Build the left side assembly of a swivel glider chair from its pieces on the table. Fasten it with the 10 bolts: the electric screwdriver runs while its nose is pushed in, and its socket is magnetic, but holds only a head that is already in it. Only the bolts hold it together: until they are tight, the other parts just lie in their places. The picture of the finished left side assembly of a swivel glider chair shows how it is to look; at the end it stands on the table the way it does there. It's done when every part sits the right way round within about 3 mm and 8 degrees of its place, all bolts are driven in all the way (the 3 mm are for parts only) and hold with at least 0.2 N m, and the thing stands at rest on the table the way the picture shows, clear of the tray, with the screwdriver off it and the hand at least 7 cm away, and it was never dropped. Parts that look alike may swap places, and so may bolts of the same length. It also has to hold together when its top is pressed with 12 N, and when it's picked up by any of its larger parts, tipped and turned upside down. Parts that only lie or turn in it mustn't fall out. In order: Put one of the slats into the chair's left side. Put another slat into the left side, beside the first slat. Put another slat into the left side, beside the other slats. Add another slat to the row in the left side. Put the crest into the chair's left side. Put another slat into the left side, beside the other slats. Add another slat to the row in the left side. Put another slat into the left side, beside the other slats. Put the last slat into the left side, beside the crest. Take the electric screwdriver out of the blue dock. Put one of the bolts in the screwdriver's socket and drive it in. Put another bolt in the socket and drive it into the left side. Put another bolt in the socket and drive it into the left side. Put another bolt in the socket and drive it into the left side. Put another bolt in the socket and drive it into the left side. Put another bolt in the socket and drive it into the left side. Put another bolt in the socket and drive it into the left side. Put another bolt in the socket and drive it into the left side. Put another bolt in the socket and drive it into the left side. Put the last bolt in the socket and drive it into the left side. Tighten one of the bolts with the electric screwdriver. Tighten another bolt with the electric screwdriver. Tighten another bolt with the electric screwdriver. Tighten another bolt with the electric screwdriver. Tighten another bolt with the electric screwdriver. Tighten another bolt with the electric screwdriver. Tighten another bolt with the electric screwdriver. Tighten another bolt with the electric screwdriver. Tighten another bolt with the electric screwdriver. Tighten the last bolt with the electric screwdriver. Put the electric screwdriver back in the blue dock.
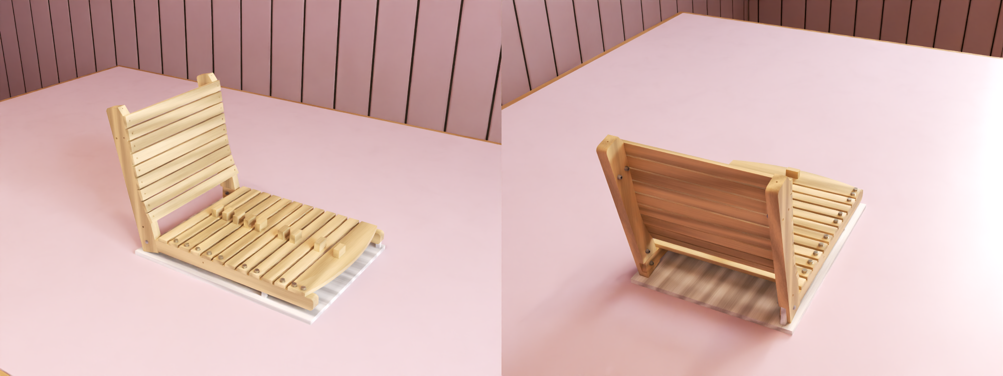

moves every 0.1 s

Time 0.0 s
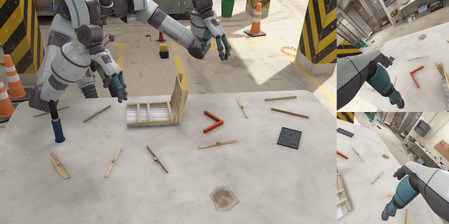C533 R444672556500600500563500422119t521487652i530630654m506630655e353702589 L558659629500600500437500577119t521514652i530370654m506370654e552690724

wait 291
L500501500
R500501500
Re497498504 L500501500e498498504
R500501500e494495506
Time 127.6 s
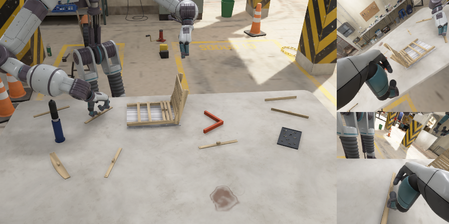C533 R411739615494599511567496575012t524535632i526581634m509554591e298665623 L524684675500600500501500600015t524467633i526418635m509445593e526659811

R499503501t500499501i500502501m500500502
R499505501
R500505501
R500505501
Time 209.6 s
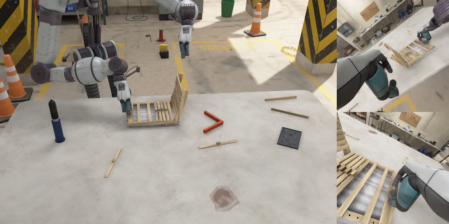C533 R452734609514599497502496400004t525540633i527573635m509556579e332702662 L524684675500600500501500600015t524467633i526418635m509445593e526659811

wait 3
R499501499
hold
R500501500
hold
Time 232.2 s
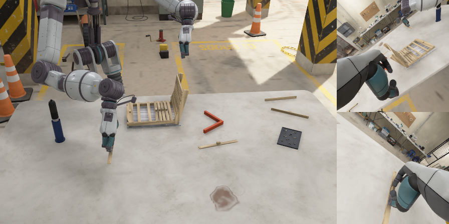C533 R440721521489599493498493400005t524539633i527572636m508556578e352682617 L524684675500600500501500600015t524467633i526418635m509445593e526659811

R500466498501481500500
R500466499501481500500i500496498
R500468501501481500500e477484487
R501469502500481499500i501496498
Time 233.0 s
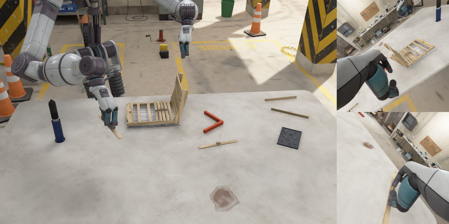C533 R441694523493599488551494414005t524539633i527572636m508556578e335670607 L524684675500600500501500600015t524467633i526418635m509445593e526659811

R505474510501481499500
R506477513501481499500
R508480516500481499500
R509484518500482499500
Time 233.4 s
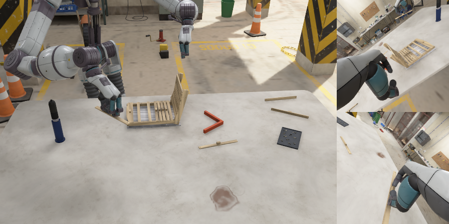C533 R444684529497599486573493432005t524539633i527572636m508556578e329664604 L524684675500600500501500600015t524467633i526418635m509445593e526659811

R509488519501482499500
R508492520501481500500
R510497523501481500500
R511502525501481499500
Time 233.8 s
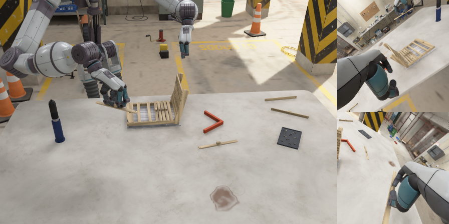C533 R449682538501599486589493455005t525539633i527572636m508556578e326661603 L524684675500600500501500600015t524467633i526418635m509445593e526659811

R510505524501482499500
R510506523501482500500
R510507522501481500500
R509509521501481499500
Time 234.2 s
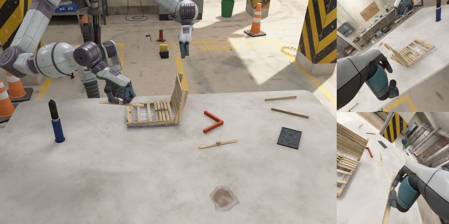C533 R453684548504599487598493481005t525539633i527572636m508556578e325660602 L524684675500600500501500600015t524467633i526418635m509445593e526659811

R509510520501481499500
R510511520501482500500
R510511520501482500500
R510512519501481500500
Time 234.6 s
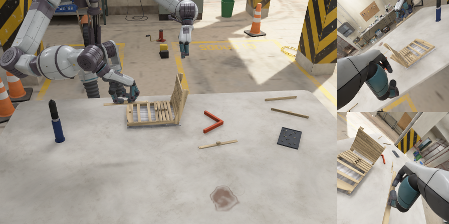C533 R457689557508599489599493509005t525539633i527572636m508556578e327660602 L524684675500600500501500600015t524467633i526418635m509445593e526659811

R509511519501481500500
R509511520501482500500
R509511521501482500500
R510511521501482500500
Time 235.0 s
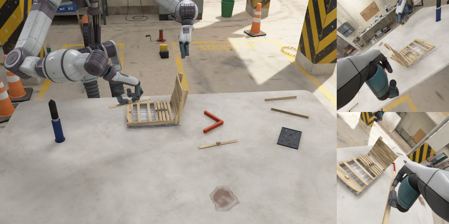C533 R461694566511599492593493536005t525539633i527572636m508556578e331662602 L524684675500600500501500600015t524467633i526418635m509445593e526659811

R510511520501482500500
R510512520500481500500t500504499
R510511520500481500500
R511510522501482500500
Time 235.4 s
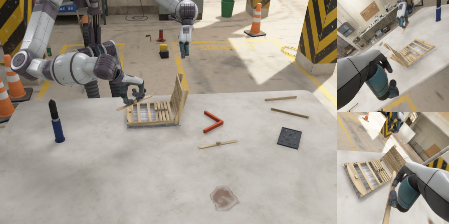C533 R466698575513599495579493560005t524539634i527572636m508556578e338664601 L524684675500600500501500600015t524467633i526418635m509445593e526659811

R511510522501482500500
R511512523500482500500
R511513523501482500500
R510514524501482500500
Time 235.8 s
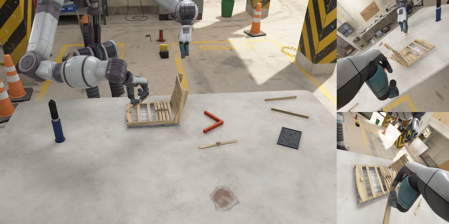C533 R471704586514599500560492580005t524539634i527572636m508556578e347666601 L524684675500600500501500600015t524467633i526418635m509445593e526659811

R510514524500482500500
R510516525500482501500
R511516526500482501500
R512515526500482500500
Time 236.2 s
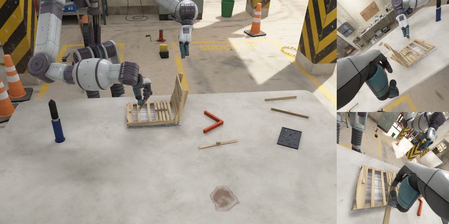C533 R475710597514599503536492593005t524539634i527572636m508556578e357668602 L524684675500600500501500600015t524467633i526418635m509445593e526659811

R513516526501481500500
R514519526501482500500
R515523527500482500500
R514526525500484500500
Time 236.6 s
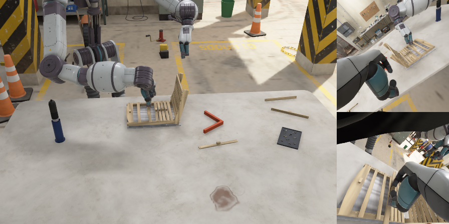C533 R481719608513599508509491599005t524539634i527572636m508556578e369670605 L524684675500600500501500600015t524467633i526418635m509445593e526659811

R511526520500488501500
R506524512500493501500
R502519506
R499515502
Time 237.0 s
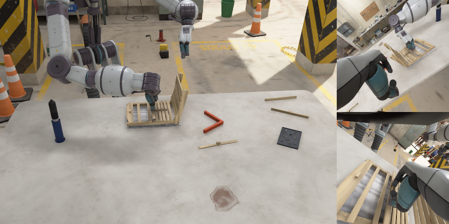C533 R483729613511599509500491600005t524539634i527572636m508556578e376673608 L525684675500600500501500600015t524467633i526418635m509445593e526659811

R500509501
R501504501
R501503501
R500503500
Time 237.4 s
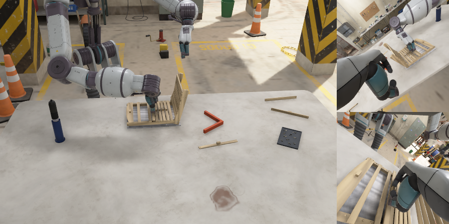C533 R484731613511599509500491600005t524539634i527572636m508556578e376673609 L524684675500600500501500600015t524467633i526418635m509445593e526659811

hold
hold
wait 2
Rt501505499
hold
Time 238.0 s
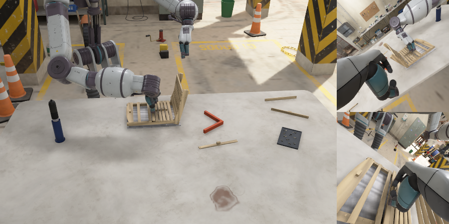C533 R484731613511599509500491600005t524539634i527572636m508556578e376674609 L524684675500600500501500600015t524467633i526418635m509445593e526659811

hold
Rt501504498
hold
hold
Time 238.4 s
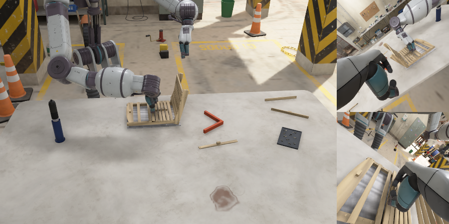C533 R484731613511599509500491600005t524539634i527572636m508556578e376674609 L524684675500600500501500600015t524467633i526418635m509445593e526659811

hold
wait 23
R499501499
R499502499
R499502500
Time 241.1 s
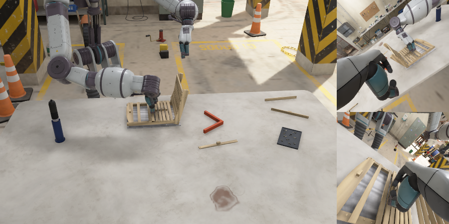C533 R483732613511599509500491600005t525539633i527572636m508556578e376674609 L524684675500600500501500600015t524467633i526418635m509445593e526659811

R499502500
hold
R500501500
R501501500
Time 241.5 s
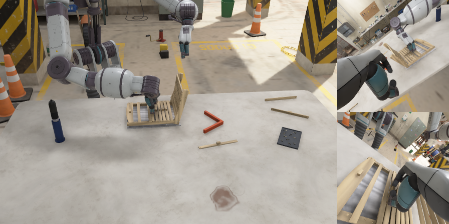C533 R483732613511599509500491600005t525539633i527572636m508556578e375674609 L524684675500600500501500600015t524467633i526418635m509445593e526659811

R501503500
R501504499
Ri501496497
R500501500
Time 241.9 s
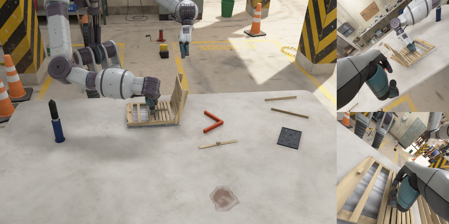C533 R483734613511599509500491600005t525539633i527572635m508556578e376674609 L524684675500600500501500600015t524467633i526418635m509445593e526659811

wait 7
R500500500
hold
hold
hold
hold
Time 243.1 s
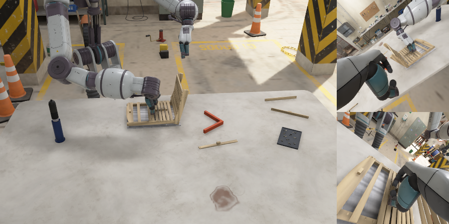C533 R483734613511599509500491600005t525539633i527572635m508556578e376674609 L524684675500600500501500600015t524467633i526418635m509445593e526659811

hold
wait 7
R501500501
hold
R501500501
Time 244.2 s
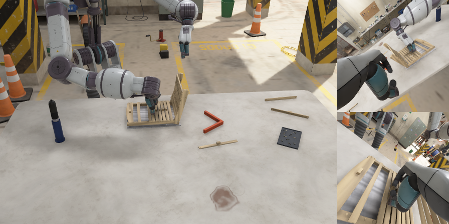C533 R484734613511599509500491600005t525539633i527572635m508556578e376674609 L524684675500600500501500600015t524467633i526418635m509445593e526659811

hold
hold
R500501500
hold
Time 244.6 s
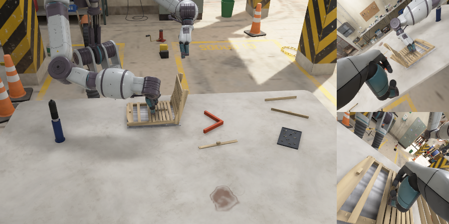C533 R484734613511599509500491600005t525539633i527572635m508556578e376674609 L524684675500600500501500600015t524467633i526418635m509445593e526659811

hold
hold
R500501500
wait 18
Rt500502500i500498499
Rt500501500i500499500
Rt500499500i500501500
hold
Rt500499500i500501500
Rt500498500i500501500
Rt501497500i500503500
Rt501497500
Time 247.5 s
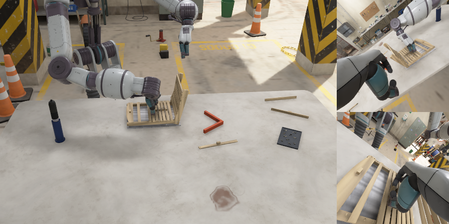C533 R484734613511599509500491600009t524537633i527575635m508556578e376674609 L524684675500600500501500600015t524467633i526418635m509445593e526659811

Rt501497501i500501500
hold
R500500500t500494501i499505500m500499504
R501499500i499506500m500500507
R501498500t499495500i499505500m500500507
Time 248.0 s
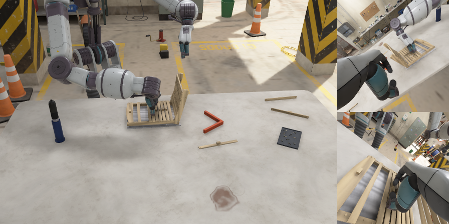C533 R484734613511599509500491600017t525531633i526581635m508555582e376674609 L524684675500600500501500600015t524467633i526418635m509445593e526659811

R501498500m500500507
R500498500t499502500m500499506
R500497500t500504500m500499506
R500495500t500504500
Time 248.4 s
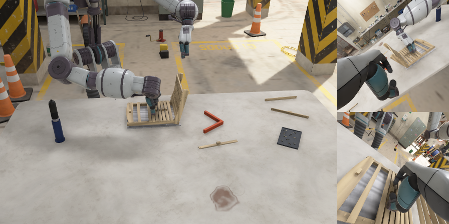C533 R484733613511599509500491600017t524531633i526583635m508554591e376674609 L524684675500600500501500600015t524467633i526418635m509445593e526659811

R500493500
R500494500
R500497500
hold
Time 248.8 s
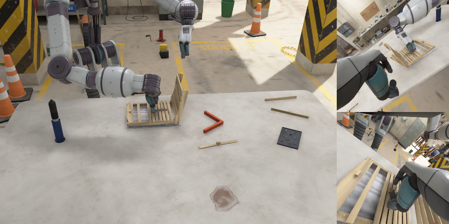C533 R484731613511599509500491600015t524533633i526583635m508554593e376673609 L524684675500600500501500600015t524467633i526418635m509445593e526659811

hold
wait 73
R500498500
R500489500500501500500e497495495
R500478499500503500500
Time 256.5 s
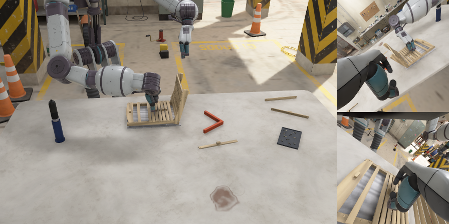C533 R484729613511599509501491600015t524533633i526583635m508554593e376673608 L524684675500600500501500600015t524467633i526418635m509445593e526659811

R500468498500508500500
R498464498500513500500
R495462496500515500500
R491462493500516500500
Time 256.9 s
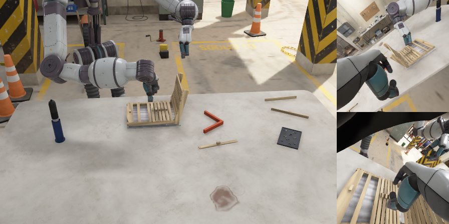C533 R483711612513599505521492598015t524533633i526583635m508554593e369670605 L524684675500600500501500600015t524467633i526418635m509445593e526659811

R488467492501517500500
R485471491501517499500
R482474490501517499500
R480475489500517500500
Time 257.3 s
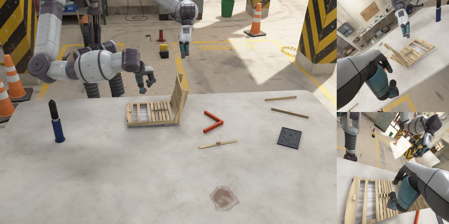C533 R476699608514599502545492589015t524533633i526583635m508554593e356669603 L524684675500600500501500600015t524467633i526418635m509445593e526659811

R479476488500517500500
R477478487501517499500
R474478484501517499500
R472479482500516500500
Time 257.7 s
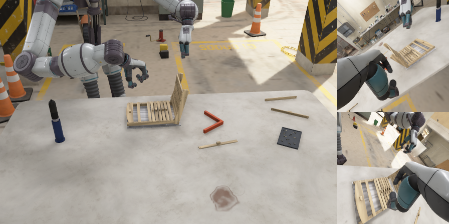C533 R466689601515599498567491574015t524533633i526583635m508554593e340666603 L524684675500600500501500600015t524467633i526418635m509445593e526659811

R472479482500515500500
R473481483500512500500
R475484485500507500500
R479488488
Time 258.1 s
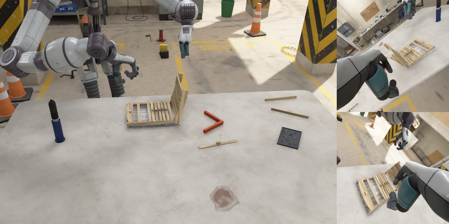C533 R454681594514599496577491563015t524533633i526583635m508554593e326660602 L524684675500600500501500600015t524467633i526418635m509445593e526659811

R488494492
hold
hold
hold
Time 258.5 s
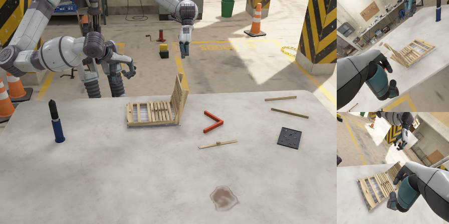C533 R452680593514599496577491564015t524533633i526583635m508554593e323659602 L524684675500600500501500600015t524467633i526418635m509445593e526659811

hold
hold
B502502499
R500500500 B504506497
R501500500 B507511496
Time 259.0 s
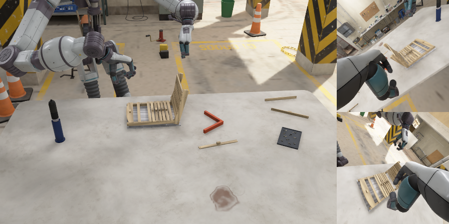C533 R452680593515599496577491563015t524533633i526583635m508554593e324659602 L525684675500600500501500600015t524467633i526418635m509445593e528659810

B510515494
B513518493
B516521491
B518524490
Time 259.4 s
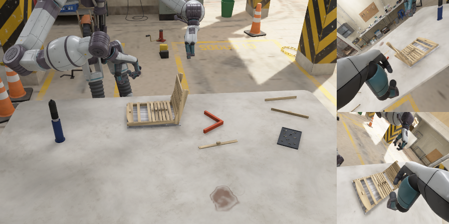C533 R459680592514599496578491562015t524533633i526583635m508554593e331659605 L533684673500600500503500600015t524467633i526418635m509445593e539659808

B520527489
B521529488
B523532487
B525534486
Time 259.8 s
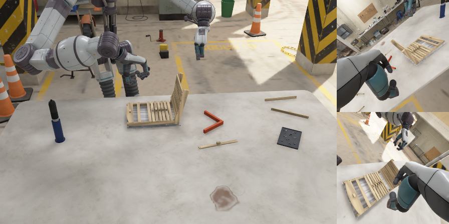C533 R470680591514599495580491559015t524533633i526583635m508554593e342659608 L547684669500600500507500600015t524467633i526418635m509445593e557659804

B526535485
B527536484
B527538484
B528538484
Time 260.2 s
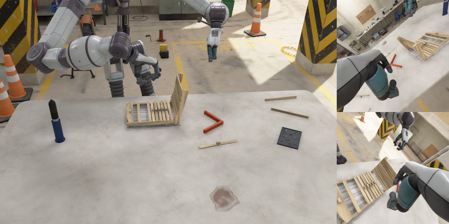C533 R483680588514599495583491555015t524533633i526583635m508554593e356659611 L564684662500600500512500599015t524467633i526418635m509445593e580659797

B528538484
B528538484
B527537485
B526536485
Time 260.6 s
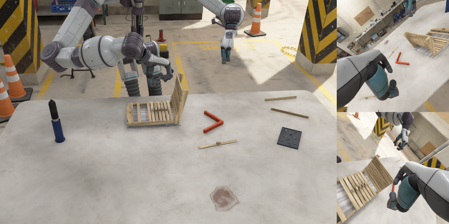C533 R497680585513599494586491551015t524533633i526583635m508554593e371659614 L581684656500600500516500599015t524467633i526418635m509445593e604659789

B525534485
B524532486
B522530488
B520528489
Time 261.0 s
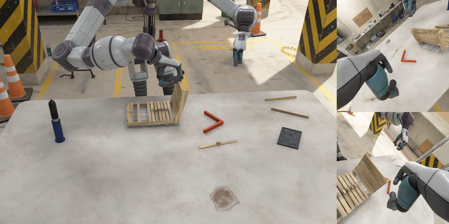C533 R508680582513599493588491547015t524533633i526583635m508554593e384659616 L595684649500600500521500598015t524467633i526418635m509445593e624659781

B518525489
B516522490
B513519492
B511515494
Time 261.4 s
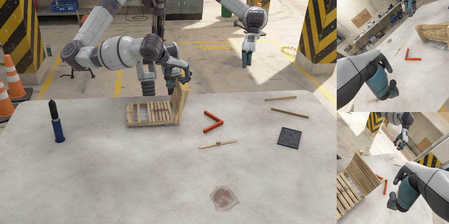C533 R516680580513599493589491545015t524533633i526583635m508554593e393659618 L605684644500600500523500597015t524467633i526418635m509445593e637659775

B508511496
B505507497
B502504498
hold
